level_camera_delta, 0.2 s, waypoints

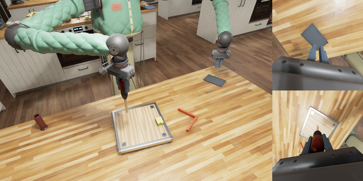R -89 470 595, 0 100 -1, -80 0 60, 32. L 559 673 1061, 1 100 0, -99 1 14, 12. Base. Camera 821, -4 63 77, 100 7 0

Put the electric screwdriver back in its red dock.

R447498507501534499468 L500500500
